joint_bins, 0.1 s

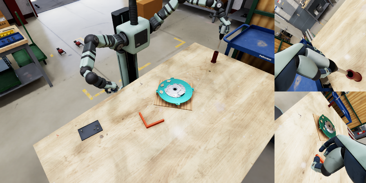R joints 156 51 -29 67 -42 -80 -81, 409 -511 196, 0 0 -100, 30 95 0, 7, tips 14 25 91, 15 54 92, 6 36 62, -8 34 55. L joints 152 36 -4 67 10 -43 -40, 582 472 287, 2 -5 -100, -100 1 -2, 27, tips 13 -19 104, 20 -59 105, 5 -59 105, -8 -36 47. Torso joints 626. Base. Camera 1119 -851 983, -55 42 -72, 66 75 -7

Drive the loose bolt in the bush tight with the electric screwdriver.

128 128 128 128 128 128 128 24 128 128 128 128 128 128 128 128 128 128 128 128 128 128 128 128 128 128 128 38 128 128 128 128 128 128 128 128 128 128 128 128 128 128 128 128
